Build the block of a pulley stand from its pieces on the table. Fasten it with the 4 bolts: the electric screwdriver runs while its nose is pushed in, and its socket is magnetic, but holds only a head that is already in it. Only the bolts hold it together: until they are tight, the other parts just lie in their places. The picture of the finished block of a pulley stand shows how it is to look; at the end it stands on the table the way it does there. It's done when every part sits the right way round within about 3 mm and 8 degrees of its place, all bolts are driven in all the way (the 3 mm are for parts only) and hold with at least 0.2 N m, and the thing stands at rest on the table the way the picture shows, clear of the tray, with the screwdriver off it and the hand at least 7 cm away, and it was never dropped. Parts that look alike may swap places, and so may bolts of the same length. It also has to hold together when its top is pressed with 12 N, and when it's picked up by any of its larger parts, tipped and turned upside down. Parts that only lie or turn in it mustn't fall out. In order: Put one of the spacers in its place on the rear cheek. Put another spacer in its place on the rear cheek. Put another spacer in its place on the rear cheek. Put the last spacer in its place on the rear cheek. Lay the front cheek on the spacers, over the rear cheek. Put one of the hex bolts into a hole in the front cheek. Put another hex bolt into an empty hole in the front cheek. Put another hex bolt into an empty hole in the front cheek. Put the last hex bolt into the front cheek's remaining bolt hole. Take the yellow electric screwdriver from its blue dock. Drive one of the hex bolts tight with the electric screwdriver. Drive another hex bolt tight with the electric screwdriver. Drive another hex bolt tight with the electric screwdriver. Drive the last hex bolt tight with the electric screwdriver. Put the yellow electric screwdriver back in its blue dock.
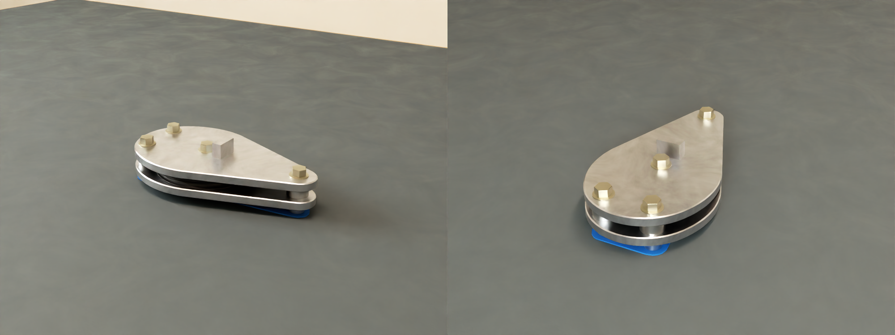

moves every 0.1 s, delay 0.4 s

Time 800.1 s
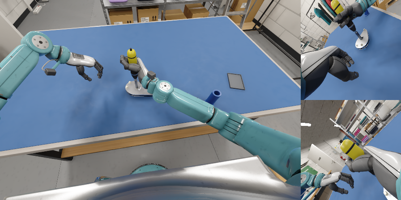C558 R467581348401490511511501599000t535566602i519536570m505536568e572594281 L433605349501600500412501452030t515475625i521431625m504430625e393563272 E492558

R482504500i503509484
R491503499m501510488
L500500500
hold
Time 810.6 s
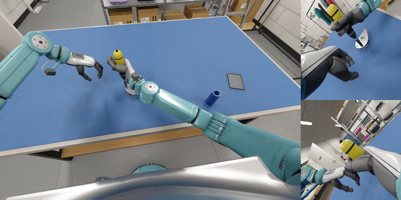C558 R454584348401491511511500599000t535565602i519536570m505536569e559595282 L433605349501600500412501452030t515475625i521431625m504430625e393563272 E492558

R504503511500500500500
R502502504m501510488
hold
hold
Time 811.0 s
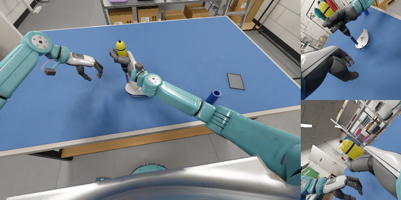C558 R457578355401488511511501599000t536565602i520536570m505536569e561591286 L433605349501600500412501452030t515475625i521431625m504430625e393563272 E492558

hold
hold
hold
hold
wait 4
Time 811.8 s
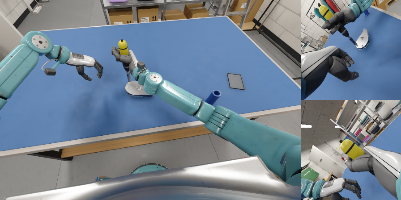C558 R458579356401488511511501599000t536565602i520536570m505536569e561592286 L433605349501600500412501452030t515475625i521431625m504430625e393563272 E492558

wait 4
R499500500
R498503500500500499500
R497506499500500498500
R498507499
R499506499
R500508500500500499500
Rt498506497i502510484
R500503500
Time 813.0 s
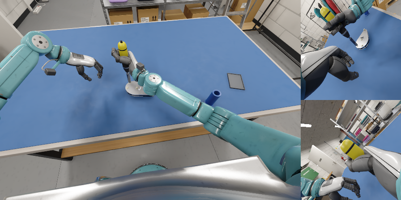C558 R457580356401489511511500599000t536565602i520536570m505536569e560592285 L433605349501600500412501452030t515475625i521431625m504430625e393563272 E492558

R500503500
R500504500
R500505500
hold
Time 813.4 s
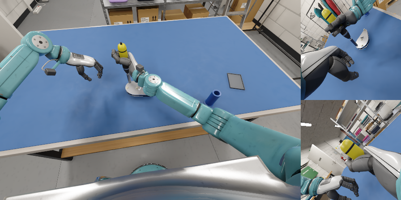C558 R457582356401490511511500599000t536565602i520536570m506536569e559593284 L433605349501600500412501452030t515475625i521431625m504430625e393563272 E492558

R501504500t498507496
R501505500
Rt498507495
hold
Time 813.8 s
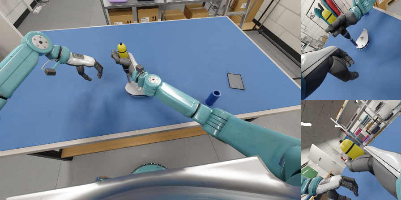C558 R457583356401490511511500599000t536565603i520536570m506536569e559593284 L433605349501600500412501452030t515475625i521431625m504430625e393563272 E492558

R501504500
R501505500
hold
hold
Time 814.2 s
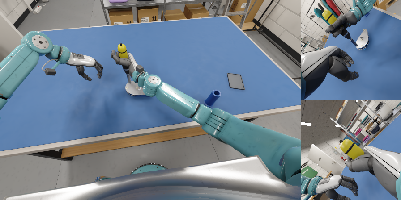C558 R457583356401490511511500599000t536565602i520536570m506536569e558593284 L433605349501600500412501452030t515475625i521431625m504430625e393563272 E492558

R501504500
R501505500
hold
hold
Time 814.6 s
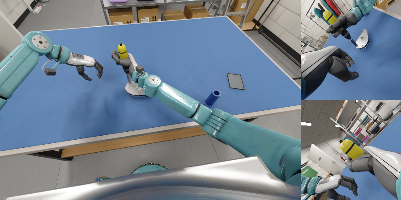C558 R457583356401490511511500599000t536565602i520536570m506536569e558593284 L433605349501600500412501452030t515475625i521431625m504430625e393563272 E492558

R501504500m500510488
hold
R501504500
R501505500
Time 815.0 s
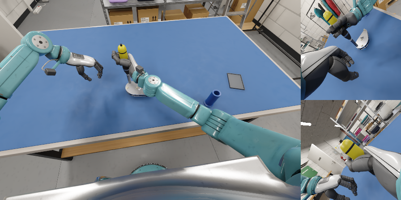C558 R457584356401490511511499599000t536565602i520536570m506536569e558593284 L433605349501600500412501452030t515475625i521431625m504430625e393563272 E492558

hold
hold
hold
hold
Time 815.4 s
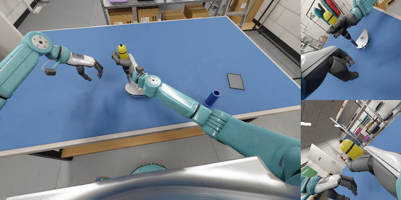C558 R457584356401491511511500599000t536565602i520536570m505536569e558593284 L433605349501600500412501452030t515475625i521431625m504430625e393563272 E492558

hold
hold
R501504500
hold
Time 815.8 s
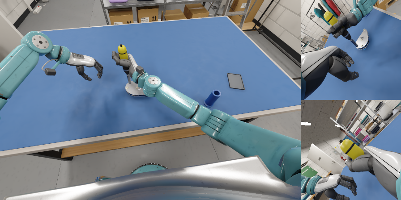C558 R457584356401491511511500599000t536565602i520536570m505536569e558594283 L433605349501600500412501452030t515475625i521431625m504430625e393563272 E492558

hold
R501504499
hold
hold
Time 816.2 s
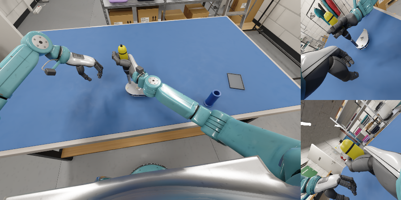C558 R457585356401490511511500599000t536565602i520536570m505536569e558594283 L433605349501600500412501452030t515475625i521431625m504430625e393563272 E492558

R500504500
Rt498506497
hold
R501505499
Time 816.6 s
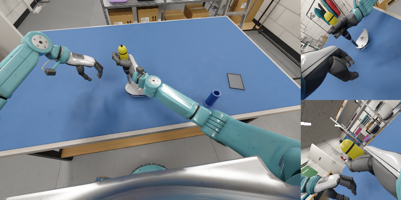C558 R457585356401490511511500599000t536565602i520536570m505536569e557594283 L433605349501600500412501452030t515475625i521431625m504430625e393563272 E492558

hold
hold
hold
Rt498506496e505496505
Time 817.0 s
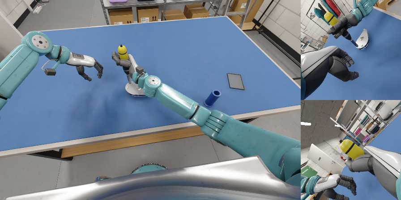C558 R457585356401491511511500599000t536565602i520536570m505536569e557594283 L433605349501600500412501452030t515475625i521431625m504430625e393563272 E492558

Ri502510485e505497505
Re499503497
R501504499e496507491
Rt498506496e496507490
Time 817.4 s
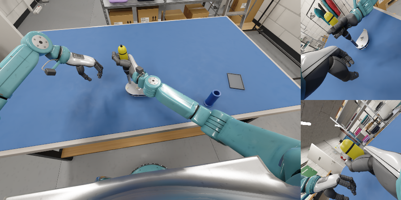C558 R457585356401491511511500599000t536565603i520536570m505536569e558594283 L433605349501600500412501452030t515475625i521431625m504430625e393563273 E492558

Re495508490
Re495508490
Re496508490
Re496508490
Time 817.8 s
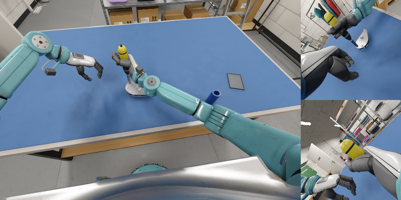C558 R457585357401491511511500599000t536565602i520536570m505536569e560591287 L433605349501600500412501452030t515475625i521431625m504430625e393563273 E492558

Rt498506496e496509490
Re495509490
Re495508490
Re495508489
Re495509489
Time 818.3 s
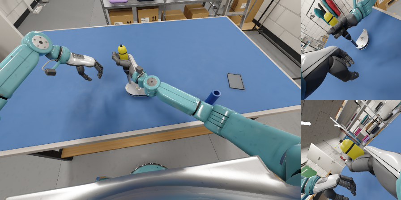C558 R457585357401491511511500599000t536565602i520536570m505536569e560591287 L433605349501600500412501452030t515475625i521431625m504430625e393563273 E492558

Re495509490
Re496508490
Re495508490
Ri502510484e495508489
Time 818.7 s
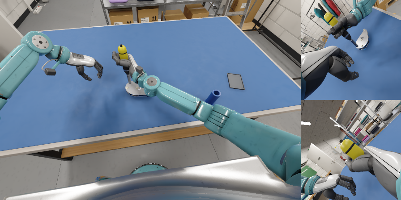C558 R457585357401491511511500599000t536565602i520536570m505536569e560591287 L433605349501600500412501452030t515475625i521431625m504430625e393563273 E492558

Re495508489
Re495508490
Rt498506497e496509490
Re496508490
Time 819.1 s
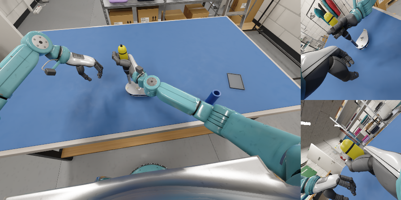C558 R457585357401491511511500599000t536565602i520536570m505536569e560591287 L433605349501600500412501452030t515475625i521431625m504430625e393563273 E492558

Re496508490
Re495508489
Re495509490
Re495508490
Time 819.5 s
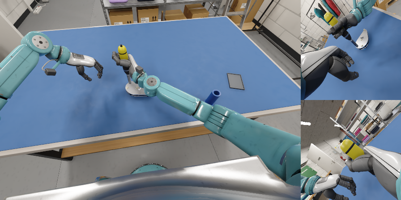C558 R457585357401491511511500599000t536565602i520536570m505536569e560591287 L433605349501600500412501452030t515475625i521431625m504430625e393563273 E492558

Re496508490
Re495508490
Re495509490
Re495508490
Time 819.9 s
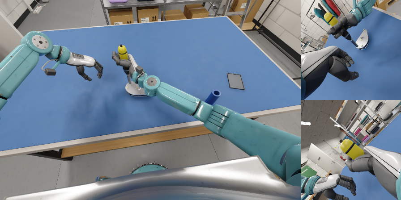C558 R457585357401491511511500599000t536565602i520536570m505536569e560591287 L433605349501600500412501452030t515475625i521431625m504430625e393563273 E492558

Re496508490
R501491499t498506496
R501475500
R509471496
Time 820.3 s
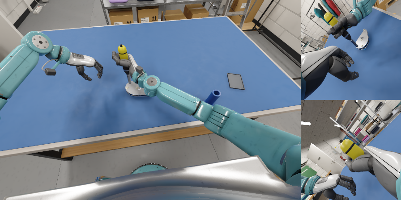C558 R457585357401491511511500599000t536565602i520536570m505536569e560591287 L433605349501600500412501452030t515475625i521431625m504430625e393563273 E492558

R520478489
R529492483
R532500482500500501500
R533505481
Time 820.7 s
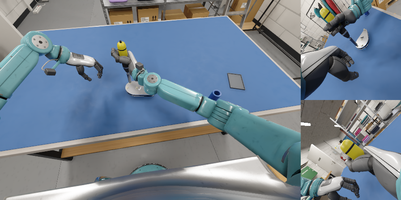C558 R457582359401490511511500599000t536565602i520536570m505536569e563592293 L433609352501600500412501452030t515475625i521431625m504430625e393567274 E492558

R534504481
R534503482
R533504484500499500500m501510488
R526504487t498506496
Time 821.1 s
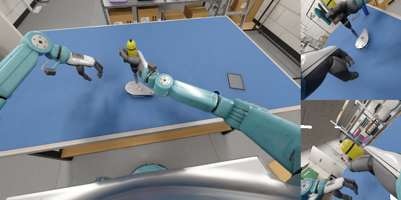C558 R469576350401489512512501599000t536565602i520536570m505536569e575586290 L433605349501600500412501452030t515475625i521431625m504430625e393563272 E492558

R517503490
R509502494500500500500
hold
hold
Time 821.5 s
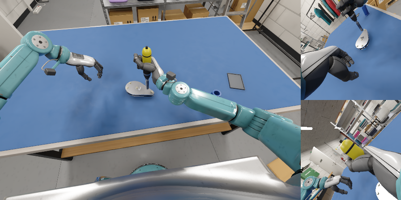C558 R483578343401488512512501599000t536565602i520536570m505536569e589587282 L433605349501600500412501452030t515475625i521431625m504430625e393563272 E492558

Ri503510484
hold
hold
hold
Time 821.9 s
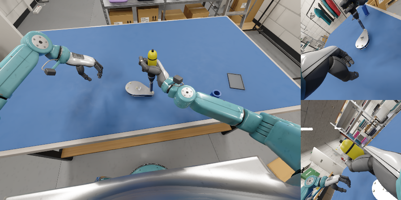C558 R486578340401487511511501599000t536565602i520536570m506536569e593588278 L433605349501600500412501452030t515475625i521431625m504430625e393563272 E492558

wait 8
R500500500
R500503500501500498500
R500507500501500497500
R501508500i502510484
R500507500
R500507500m500510488
R500508500
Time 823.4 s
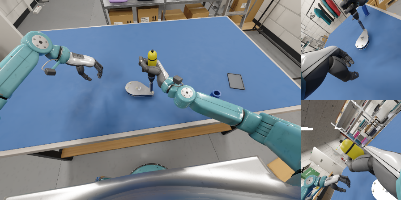C558 R486579340401488511511500599000t536565602i520536570m506536569e593588278 L433605349501600500412501452030t515475625i521431625m504430625e393563272 E492558

hold
Rt498505497
hold
R501503500
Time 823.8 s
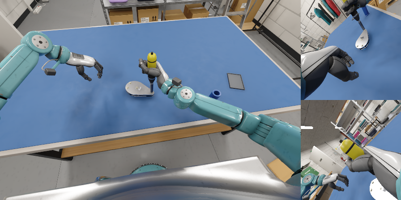C558 R486581341401490511511499599000t536565602i520536570m505536569e593589277 L433605349501600500412501452030t515475625i521431625m504430625e393563272 E492558

R501504500
R500504500
R500504500
hold
R500504500
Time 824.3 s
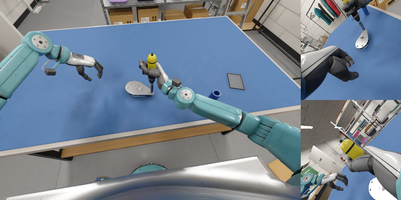C558 R486582340401490511511499599000t536565602i520536570m505536569e593589276 L433605349501600500412501452030t515475625i521431625m504430625e393563272 E492558

hold
R501504500
R501504500
hold
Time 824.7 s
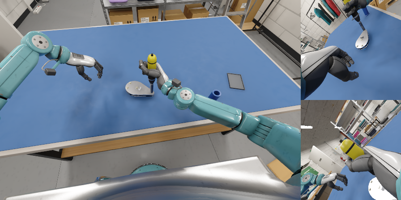C558 R486583341401490511511499599000t536565602i520536570m505536569e593590276 L433605349501600500412501452030t515475625i521431625m504430625e393563272 E492558

R500504500
hold
hold
R500504499
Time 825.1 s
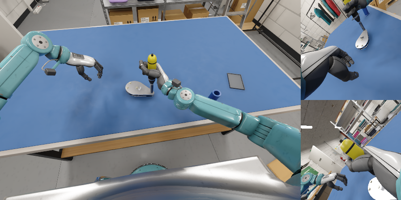C558 R486583341401490511511499599000t536565602i520536570m505536569e593590276 L433605349501600500412501452030t515475625i521431625m504430625e393563272 E492558

hold
R500504500
Rt498506497
R501504500
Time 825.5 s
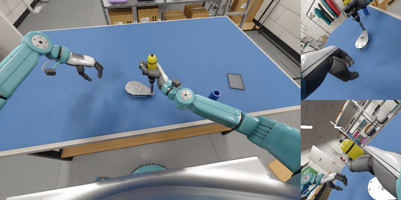C558 R486583341401490511511499599000t536565602i520536570m505536569e592590276 L433605349501600500412501452030t515475625i521431625m504430625e393563272 E492558

hold
R500504500
R500504500
hold
